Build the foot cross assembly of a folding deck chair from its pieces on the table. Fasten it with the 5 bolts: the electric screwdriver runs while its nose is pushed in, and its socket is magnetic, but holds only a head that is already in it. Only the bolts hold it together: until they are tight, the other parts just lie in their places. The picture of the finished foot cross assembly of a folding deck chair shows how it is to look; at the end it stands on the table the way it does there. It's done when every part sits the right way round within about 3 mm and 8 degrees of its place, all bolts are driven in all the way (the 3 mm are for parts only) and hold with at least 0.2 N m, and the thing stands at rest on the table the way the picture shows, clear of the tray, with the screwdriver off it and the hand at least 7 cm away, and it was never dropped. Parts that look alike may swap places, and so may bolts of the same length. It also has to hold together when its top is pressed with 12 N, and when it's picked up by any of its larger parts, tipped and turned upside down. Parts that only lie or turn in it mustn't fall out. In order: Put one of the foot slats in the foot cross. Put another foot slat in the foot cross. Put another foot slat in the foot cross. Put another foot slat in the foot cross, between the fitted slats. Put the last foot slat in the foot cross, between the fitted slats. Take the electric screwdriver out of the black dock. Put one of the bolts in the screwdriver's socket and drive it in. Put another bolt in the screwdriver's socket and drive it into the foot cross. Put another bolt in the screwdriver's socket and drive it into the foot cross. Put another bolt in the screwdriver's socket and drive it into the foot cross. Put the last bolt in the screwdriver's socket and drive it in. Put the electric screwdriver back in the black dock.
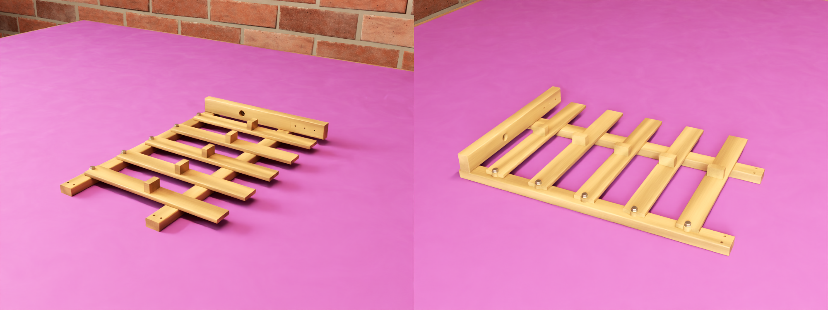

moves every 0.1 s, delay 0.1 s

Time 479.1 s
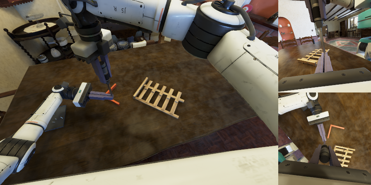C553 R462579328501600497544503590029e535523306 L464614329600509497497498400002e405588260 E493553

R500501500
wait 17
R500501499500499500500
R499501499500495500500
R499501500500490500500
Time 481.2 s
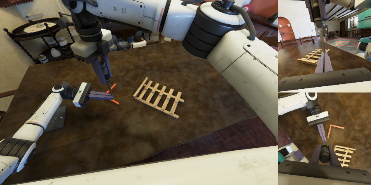C553 R462579328501600497545502589029e535523306 L464614329600509497497499400002e405589260 E493553

R500501500500489500500
R500500500500489500500
R500500499500489500500
R500500499500489500500
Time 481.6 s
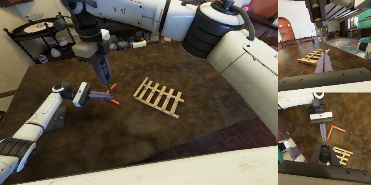C553 R462579328502600497530502595029e535523306 L464614329600509497497499400001e405588260 E493553

R500500500500489500500
R500500500499491500500
R500500500500497500500
R500500500500502500500
